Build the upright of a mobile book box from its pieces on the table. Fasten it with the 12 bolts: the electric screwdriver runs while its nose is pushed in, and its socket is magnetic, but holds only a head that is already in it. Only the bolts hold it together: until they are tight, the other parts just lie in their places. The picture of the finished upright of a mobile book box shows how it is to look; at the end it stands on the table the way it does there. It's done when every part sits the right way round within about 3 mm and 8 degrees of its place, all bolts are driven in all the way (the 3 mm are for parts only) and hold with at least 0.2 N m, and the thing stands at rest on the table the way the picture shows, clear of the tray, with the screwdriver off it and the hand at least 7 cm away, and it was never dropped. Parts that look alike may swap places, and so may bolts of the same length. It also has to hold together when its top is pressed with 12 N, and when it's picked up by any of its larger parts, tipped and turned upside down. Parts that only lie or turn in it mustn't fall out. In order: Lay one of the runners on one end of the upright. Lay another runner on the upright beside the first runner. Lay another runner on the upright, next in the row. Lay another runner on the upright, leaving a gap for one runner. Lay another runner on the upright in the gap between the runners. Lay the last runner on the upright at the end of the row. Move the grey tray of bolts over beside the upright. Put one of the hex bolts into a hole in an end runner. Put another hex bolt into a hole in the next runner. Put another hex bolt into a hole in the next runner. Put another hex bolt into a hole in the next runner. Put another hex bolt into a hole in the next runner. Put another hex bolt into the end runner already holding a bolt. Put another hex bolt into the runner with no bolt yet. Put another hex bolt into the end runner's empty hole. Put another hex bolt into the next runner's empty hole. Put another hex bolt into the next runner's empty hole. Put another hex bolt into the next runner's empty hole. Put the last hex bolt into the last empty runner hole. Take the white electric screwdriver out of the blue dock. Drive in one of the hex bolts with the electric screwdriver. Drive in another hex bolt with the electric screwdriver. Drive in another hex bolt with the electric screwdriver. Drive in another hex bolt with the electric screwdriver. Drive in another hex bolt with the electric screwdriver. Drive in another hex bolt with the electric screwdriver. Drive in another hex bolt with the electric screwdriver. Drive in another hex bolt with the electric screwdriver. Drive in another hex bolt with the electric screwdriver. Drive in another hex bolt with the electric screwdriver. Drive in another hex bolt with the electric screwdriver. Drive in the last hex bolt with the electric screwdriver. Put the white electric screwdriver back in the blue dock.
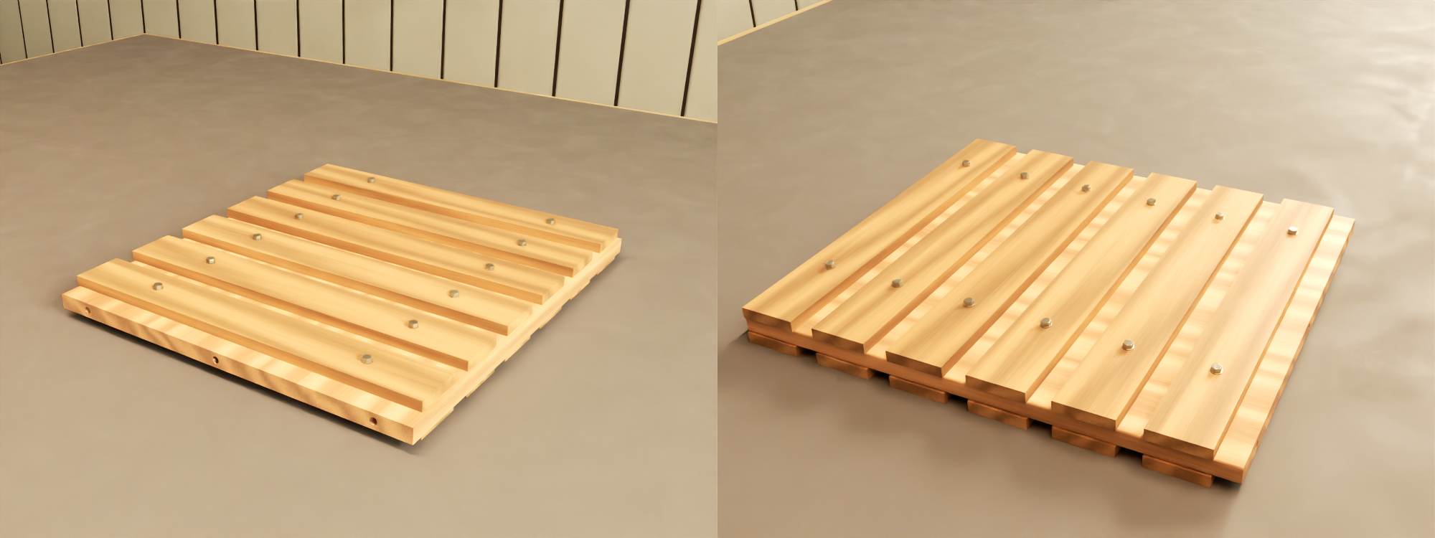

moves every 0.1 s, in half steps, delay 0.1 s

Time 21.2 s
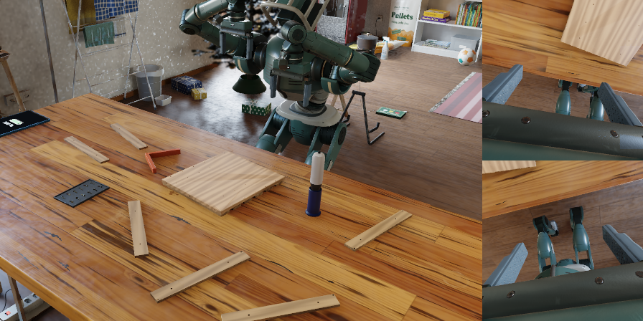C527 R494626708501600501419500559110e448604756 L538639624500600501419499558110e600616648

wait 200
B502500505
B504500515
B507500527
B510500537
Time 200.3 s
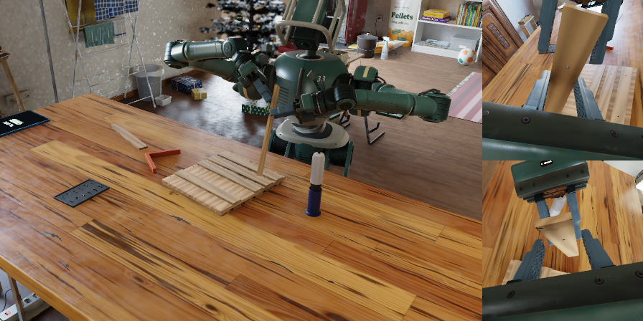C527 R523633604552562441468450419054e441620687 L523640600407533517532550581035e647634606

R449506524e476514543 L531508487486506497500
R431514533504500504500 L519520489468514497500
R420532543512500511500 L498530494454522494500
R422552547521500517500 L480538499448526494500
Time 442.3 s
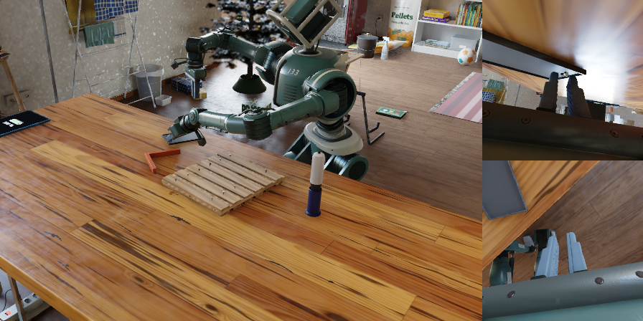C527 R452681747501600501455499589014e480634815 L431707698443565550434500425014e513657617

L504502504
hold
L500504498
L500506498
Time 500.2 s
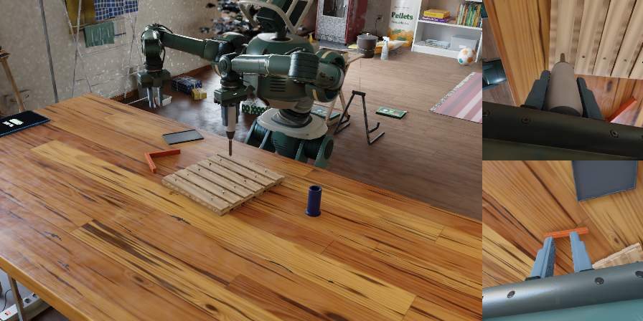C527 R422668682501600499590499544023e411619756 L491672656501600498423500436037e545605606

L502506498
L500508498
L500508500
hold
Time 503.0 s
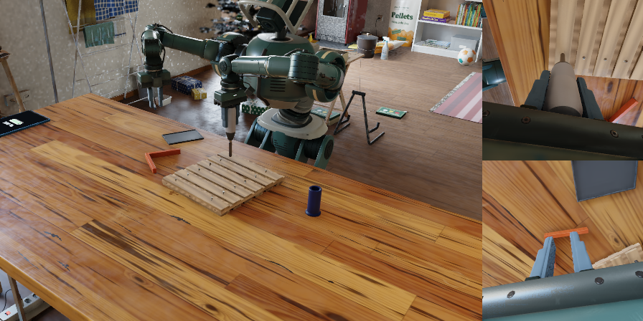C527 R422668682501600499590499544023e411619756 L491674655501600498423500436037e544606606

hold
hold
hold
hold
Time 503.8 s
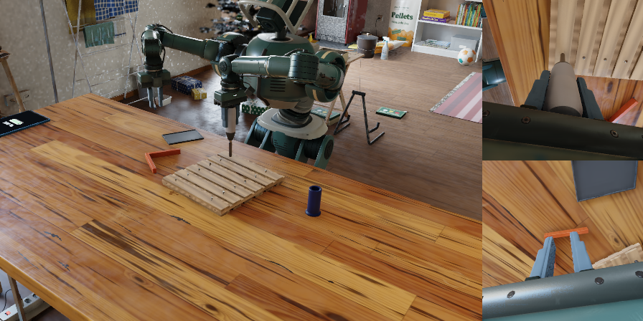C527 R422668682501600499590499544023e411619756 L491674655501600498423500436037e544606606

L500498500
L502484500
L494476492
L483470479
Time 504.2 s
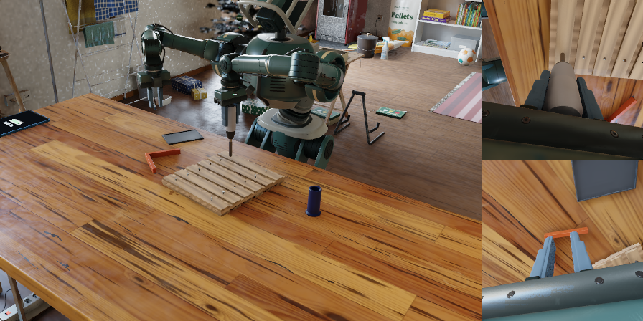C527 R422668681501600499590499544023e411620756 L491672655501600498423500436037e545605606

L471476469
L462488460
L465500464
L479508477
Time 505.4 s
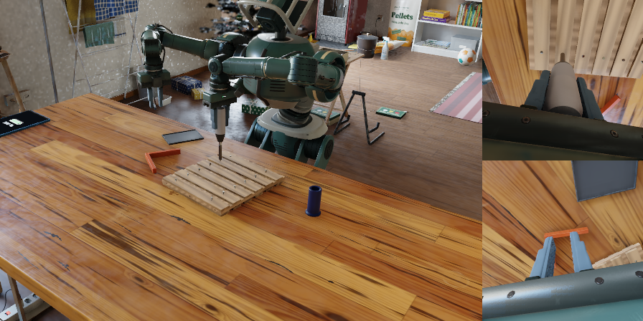C527 R422668681501600499590499544023e411619756 L482671646501600498423500436037e544607606

L504498502
L502498504e502492502
hold
L498498504
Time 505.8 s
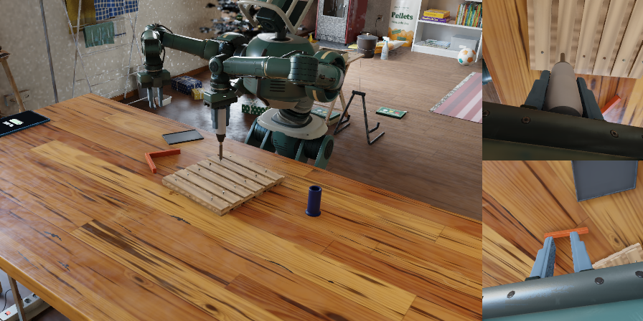C527 R422668681501600499590499544023e411619756 L483671646500600498423499436037e544607606

hold
L496498502
L498498500
L502498500
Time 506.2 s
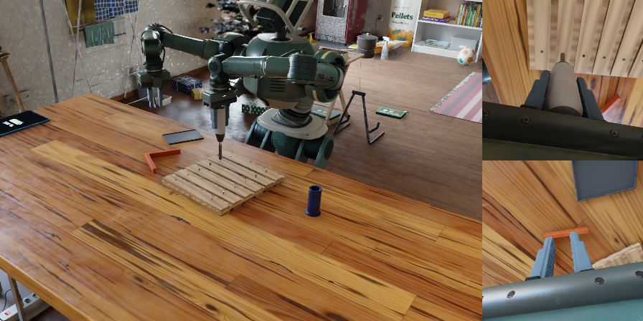C527 R422668681501600499590499544023e411619756 L482671646501600498423499436037e543606606

L502500500
L502504500
L500506500
L500508500
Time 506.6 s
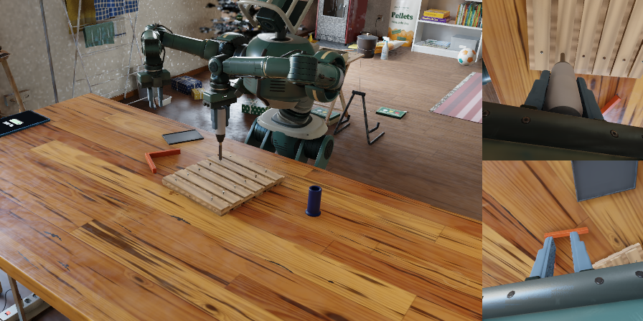C527 R422668681501600499590499544023e411619756 L482671646500600498423499436037e544607606

L498510500
hold
L500508500502500500500
hold
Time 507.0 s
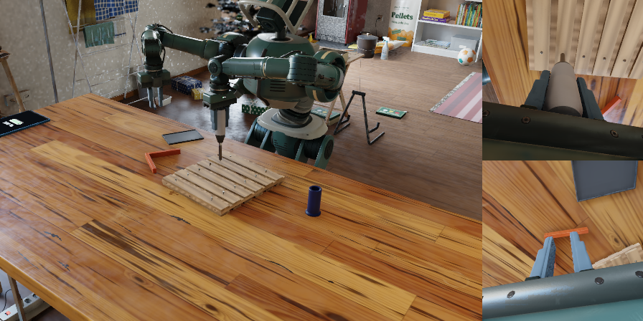C527 R422668682501600499590499544023e411619756 L482672646501600498423499436037e543607606

L500506500
hold
hold
hold
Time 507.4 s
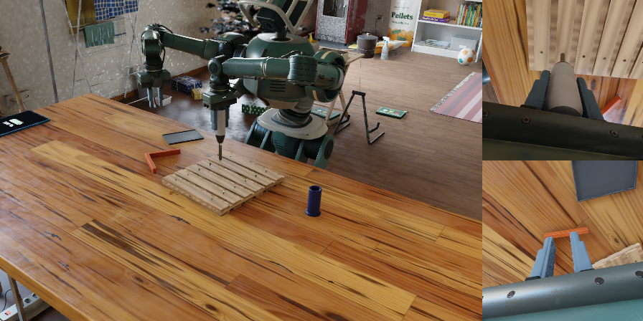C527 R422668682501600499590499544023e411620756 L482672646501600498423500436037e544607606

hold
L500508500
hold
L500508500
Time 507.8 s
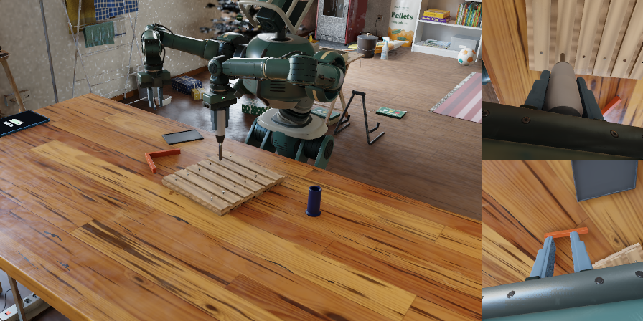C527 R422668682501600499590499544023e411620756 L482672646501600498423500436037e544607606

hold
hold
L500508500
hold
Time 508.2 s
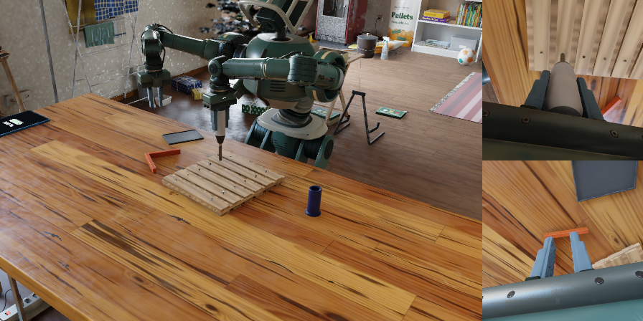C527 R422668682501600499590499544023e411619756 L482673646501600498423500436037e544607606

hold
hold
L500508498
hold
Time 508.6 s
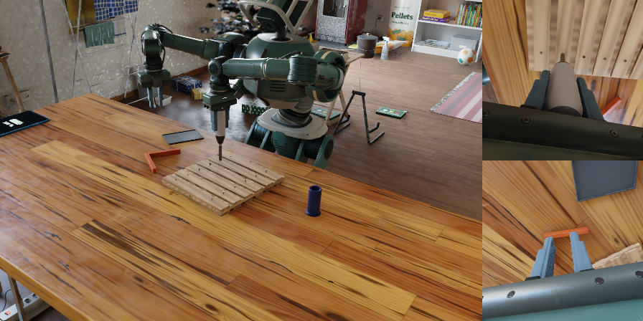C527 R422668682501600499590499544023e411619756 L482673646501600498423500436037e544608606

hold
L500508500
hold
hold
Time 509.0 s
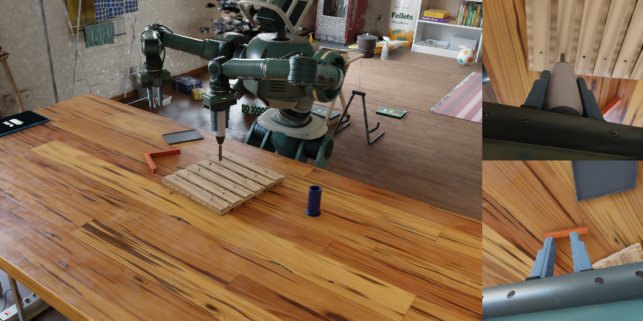C527 R422668682501600499590499544023e411619756 L482673646501600499423500436037e544608606

hold
L500508500
hold
hold
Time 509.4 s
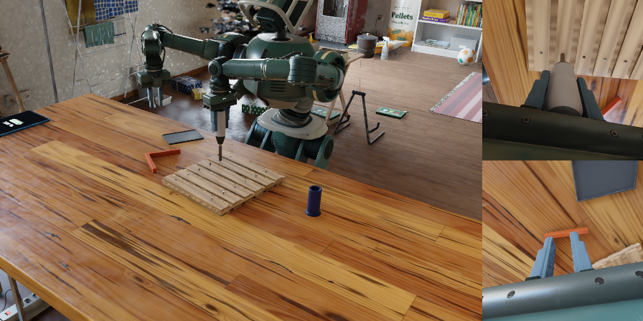C527 R422668682501600499590499544023e411619756 L482673646501600499423500436037e544608606

hold
hold
hold
hold
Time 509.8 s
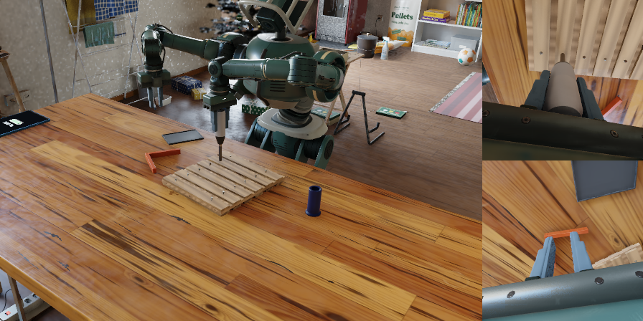C527 R422668682501600499590499544023e411619756 L482673646501600499423500436037e544608606

hold
hold
hold
hold
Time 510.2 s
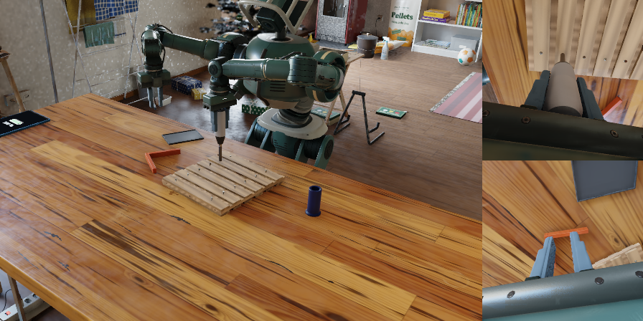C527 R422668682501600499590499544023e411619756 L482673646501600499423500436037e544608606

hold
hold
hold
hold
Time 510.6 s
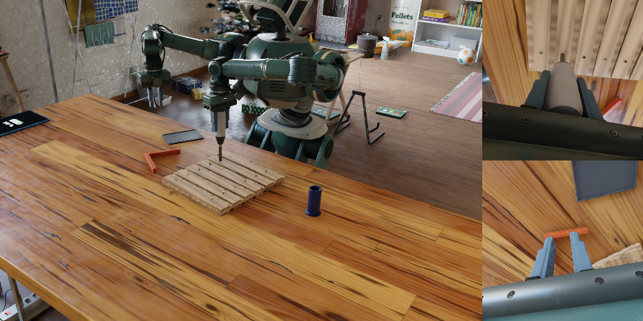C527 R422668682501600499590499544023e411619756 L482673646501600499423500436037e544608606

hold
hold
hold
hold
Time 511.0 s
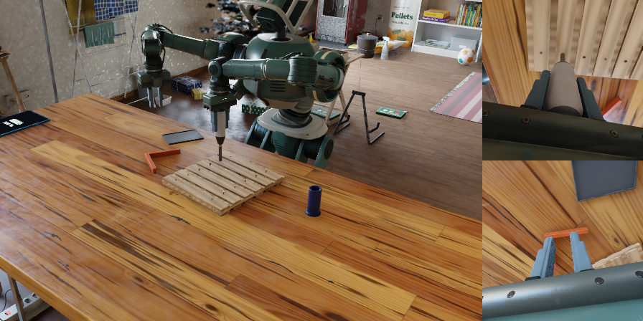C527 R422668682501600499590499544023e411619756 L482673646501600499423500436037e544608606

hold
hold
hold
hold
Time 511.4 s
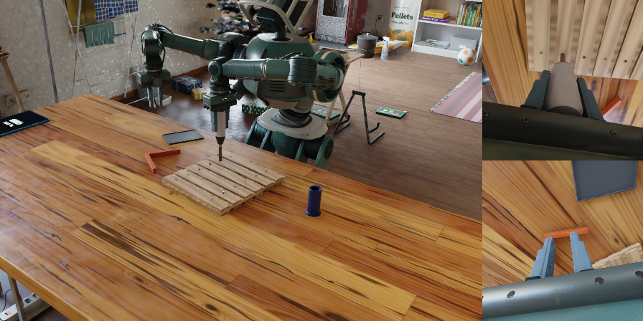C527 R422668682501600499590499544023e411619756 L482673646501600499423500436037e544608606

L500498500
L498484500
L490476492
L481468481
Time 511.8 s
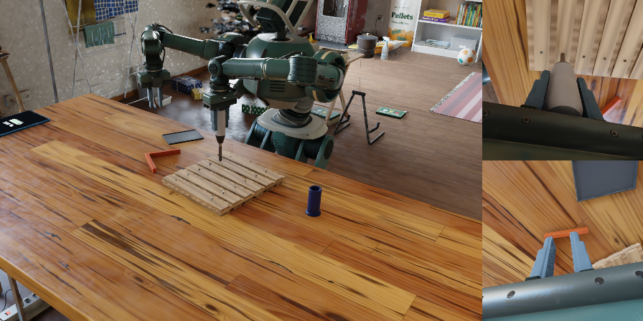C527 R422668681501600499590499544023e411620756 L482672646501600499423500436037e544608606

L471478469
L464492460
L467502465
L479506477
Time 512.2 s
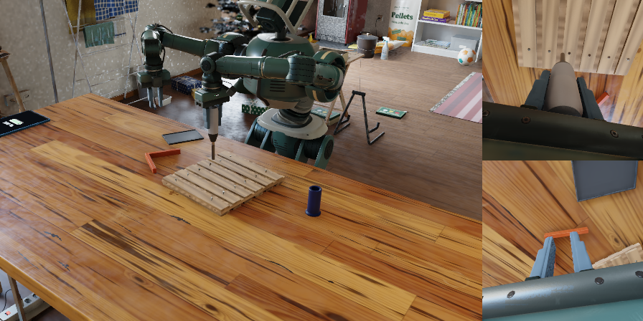C527 R422668681501600499590499544023e411619756 L475668639501600499423500436037e542607606

L490508490
L496506496
L500506500
L502506500
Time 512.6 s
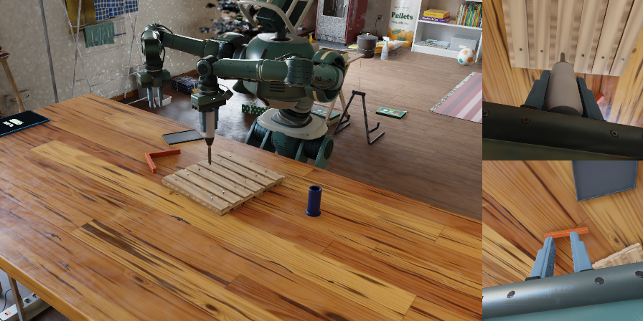C527 R422668681501600499590499544023e411619756 L473670636501600499423500436037e541609607

hold
L498502498
hold
L502500498
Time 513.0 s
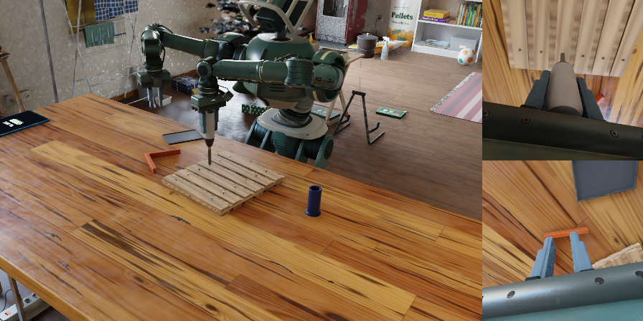C527 R422668681501600499590499544023e411619756 L473671636501600499423500436037e541610606

L504496500
L504496502
L502496504
L498496504
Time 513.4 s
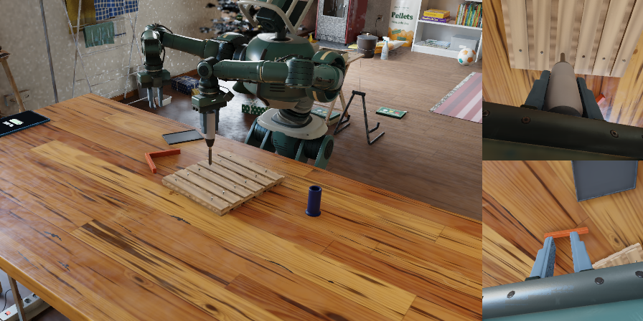C527 R422668681501600499590499544023e411620756 L474671636500600499423500436037e542610606

hold
L496498500
hold
L502498500
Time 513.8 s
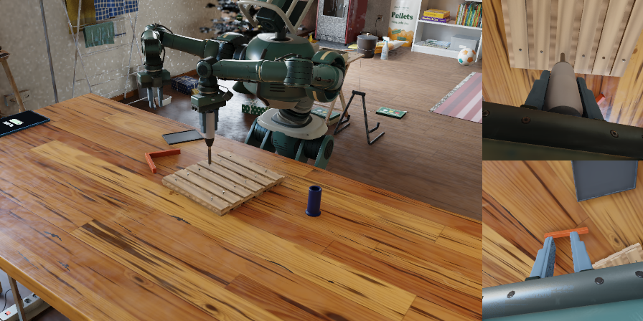C527 R422668681501600499590499544023e411619756 L473671637501600499423500436037e541610606

L502500500
L500502498
L500506498
L500508500
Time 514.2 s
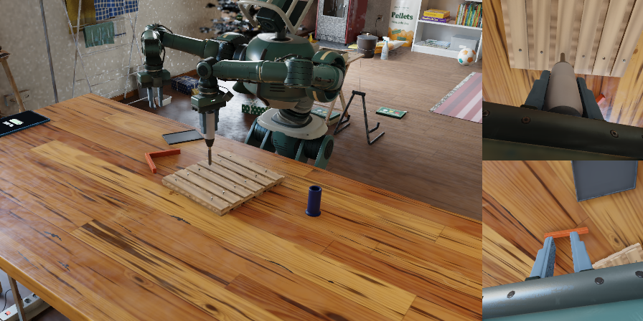C527 R422668682501600499590499544023e411619756 L473671636501600499423500436037e541610606

L500510500
L500510500
hold
hold
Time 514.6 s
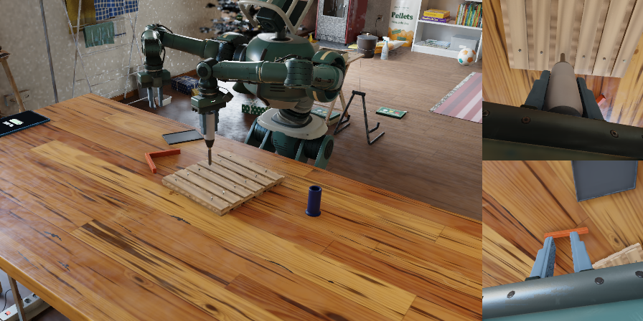C527 R422668682501600499590499544023e411619756 L473672636501600499423500436037e541610606

hold
hold
hold
hold
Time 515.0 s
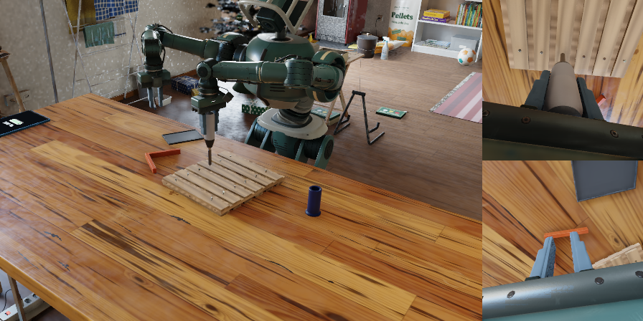C527 R422668682501600499590499544023e411620756 L473672636501600499423500436037e541610606

hold
L500508500
hold
L500508502
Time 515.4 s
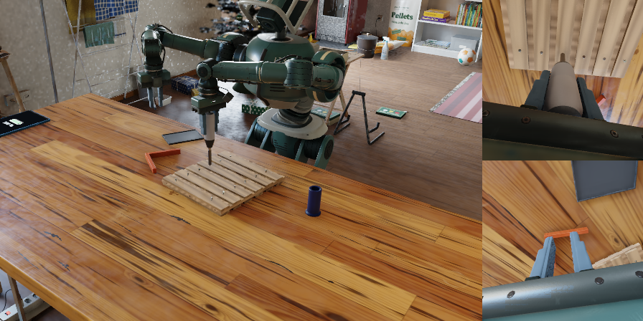C527 R422668682501600499590499544023e411620756 L473672636501600499423500436037e541610606

L500508500
hold
hold
L500508500
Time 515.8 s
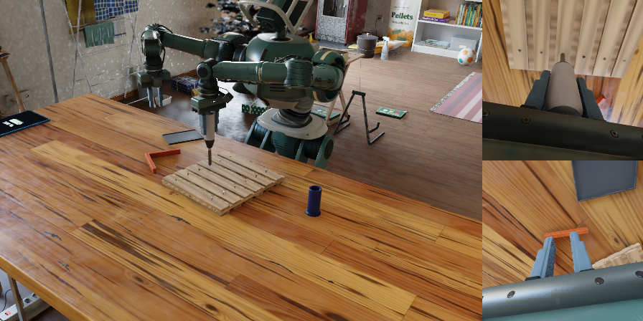C527 R422668682501600499590499544023e411619756 L473673636501600499423500436037e541610606

hold
hold
L500508500
hold
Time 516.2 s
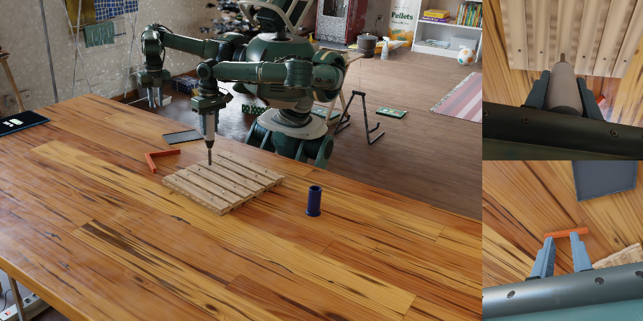C527 R422668682501600499590499544023e411619756 L473673636501600499423500436037e541611606

L500510500
hold
hold
L500510500
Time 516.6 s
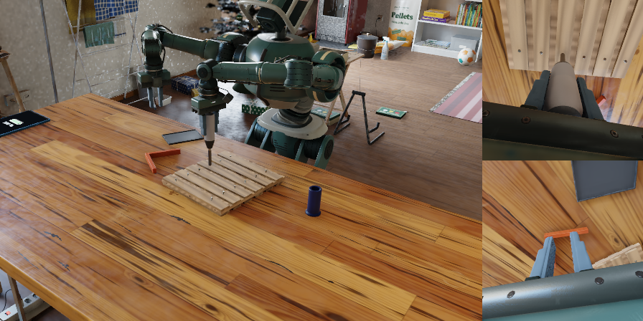C527 R422668682501600499590499544023e411619756 L473673636501600499423500436037e541611606

hold
hold
hold
hold
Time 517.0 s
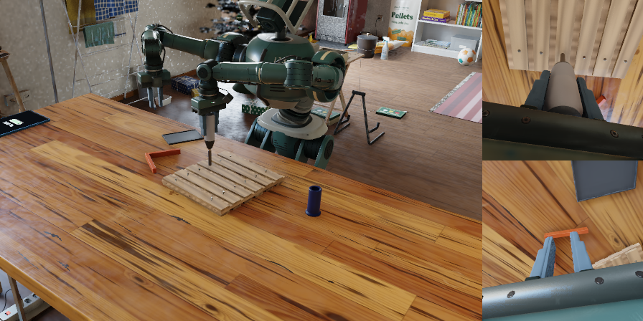C527 R422668682501600499590499544023e411619756 L473673636501600499423500436037e541611606

hold
hold
hold
hold
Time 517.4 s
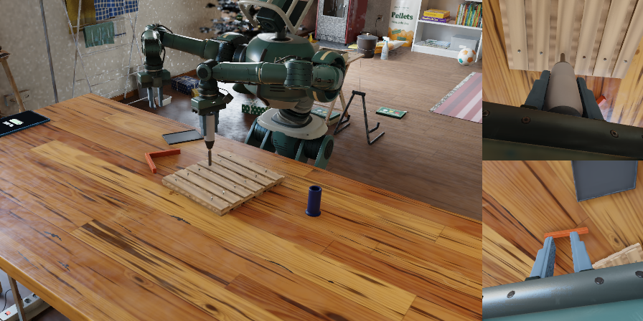C527 R422668682501600499590499544023e411620756 L473673636501600499423500436037e541611606

hold
L500508500
hold
hold
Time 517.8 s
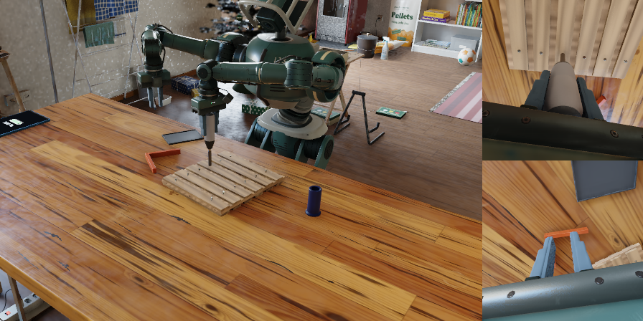C527 R422668682501600499590499544023e411619756 L473673636501600499423500436037e541611606

L500508500
hold
hold
hold
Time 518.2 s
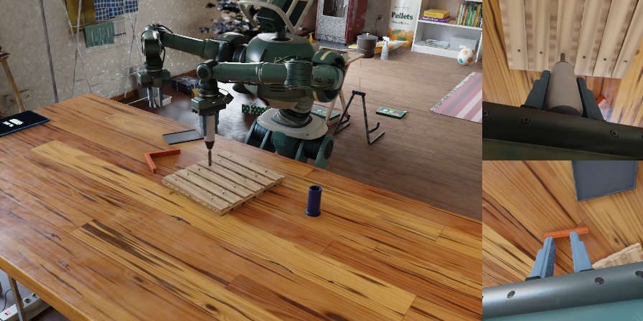C527 R422668682501600499590499544023e411619756 L473673636501600499423500436036e541611606

hold
hold
hold
hold
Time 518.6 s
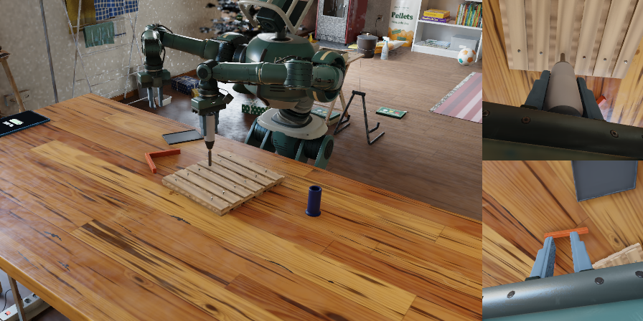C527 R422668682501600499590499544023e411619756 L473673636501600499423500436036e541611606

hold
hold
L500498500
L500486500
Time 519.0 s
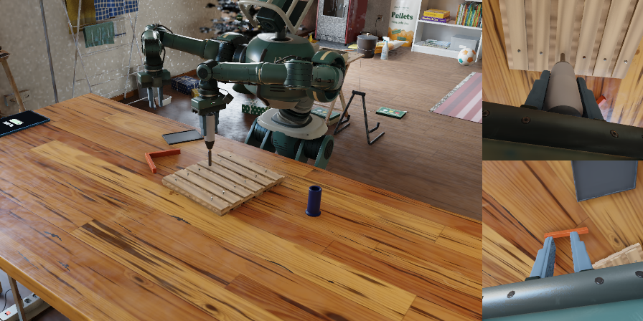C527 R422668682501600499590499544023e411619756 L473673636501600499423500436036e541611606

L492478492
L481470479
L471476469
L464490462e481498511
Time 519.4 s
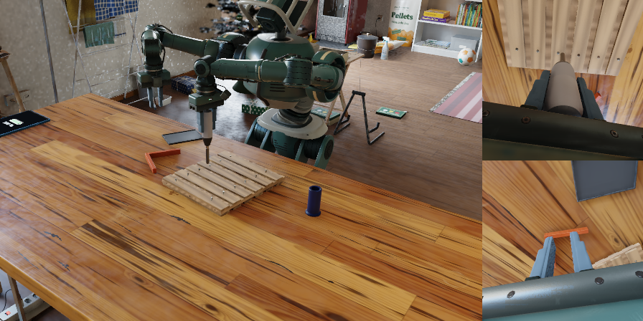C527 R422668682501600499590499544023e411620756 L471669633501600499423500436036e540610607

L467500467
L479506477
L490510490
L496508496
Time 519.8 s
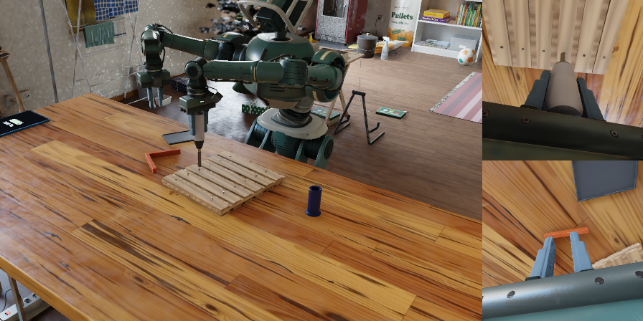C527 R422668681501600499590499544023e411619756 L465670627501600499423500436036e537611608

L500504498
L502502500
L502502500
L500502498
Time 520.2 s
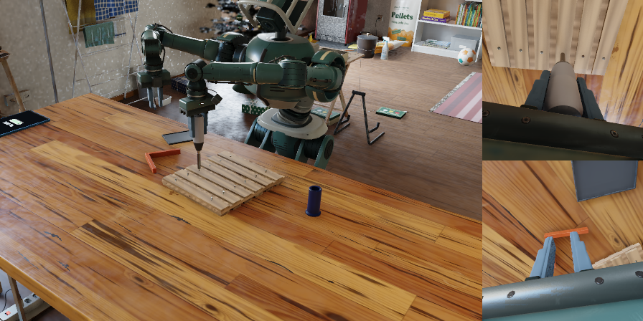C527 R422668681501600499590499544023e411619756 L465671627501600499423500436036e537611608

hold
L502502498
L504498502
L504496504498500500500
